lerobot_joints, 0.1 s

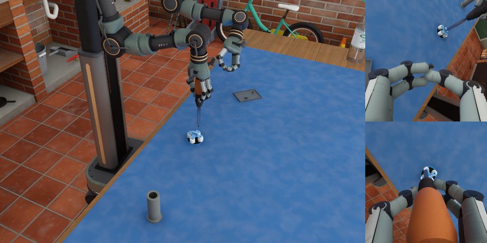R joints 4 -2 104 -1 -106 30, 443 -223 195, 3 2 -100, 87 -50 2, 21, tips 0 -19 145, 12 20 146, -12 18 146. L joints 13 -3 74 43 -90 46, 475 50 163, -5 -72 -70, -68 -49 55, 0, tips 0 6 129, 12 -5 130, -12 -3 130. Torso joints 888. Base. Camera 752 -1279 924, -26 75 -61, 94 34 1
{"right_j1.pos": 4.1, "right_j2.pos": -1.9, "right_j3.pos": 104.1, "right_j4.pos": -0.7, "right_j5.pos": -106.2, "right_j6.pos": 30.0, "right_grip.pos": 17, "right_thumb_x.pos": 0.0, "right_thumb_y.pos": -19.2, "right_thumb_z.pos": 145.1, "right_index_x.pos": 11.5, "right_index_y.pos": 19.8, "right_index_z.pos": 146.1, "right_middle_x.pos": -11.5, "right_middle_y.pos": 18.5, "right_middle_z.pos": 146.1, "left_j1.pos": 12.9, "left_j2.pos": -2.6, "left_j3.pos": 74.3, "left_j4.pos": 43.3, "left_j5.pos": -90.2, "left_j6.pos": 45.5, "left_grip.pos": 0, "left_thumb_x.pos": 0.0, "left_thumb_y.pos": 6.1, "left_thumb_z.pos": 129.0, "left_index_x.pos": 11.5, "left_index_y.pos": -4.7, "left_index_z.pos": 130.1, "left_middle_x.pos": -11.5, "left_middle_y.pos": -3.5, "left_middle_z.pos": 129.6, "t1.pos": 888.5, "forward.pos": 0.0, "left.pos": 0.0, "turn_left.pos": 0.0}

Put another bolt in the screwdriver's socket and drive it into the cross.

{"right_j1.pos": 3.4, "right_j2.pos": -2.6, "right_j3.pos": 102.3, "right_j4.pos": -3.2, "right_j5.pos": -103.7, "right_j6.pos": 29.4, "right_grip.pos": 5, "right_thumb_x.pos": 0.0, "right_thumb_y.pos": 3.7, "right_thumb_z.pos": 134.2, "right_index_x.pos": 11.5, "right_index_y.pos": -1.1, "right_index_z.pos": 137.1, "right_middle_x.pos": -11.5, "right_middle_y.pos": -0.2, "right_middle_z.pos": 138.2, "left_j1.pos": 12.9, "left_j2.pos": -2.5, "left_j3.pos": 74.3, "left_j4.pos": 43.3, "left_j5.pos": -90.2, "left_j6.pos": 45.5, "left_grip.pos": 0, "left_thumb_x.pos": 0.0, "left_thumb_y.pos": 4.7, "left_thumb_z.pos": 128.5, "left_index_x.pos": 11.5, "left_index_y.pos": -1.8, "left_index_z.pos": 128.1, "left_middle_x.pos": -11.5, "left_middle_y.pos": -1.9, "left_middle_z.pos": 128.7, "t1.pos": 888.7, "forward.pos": 0.0, "left.pos": 0.1, "turn_left.pos": 0.0}
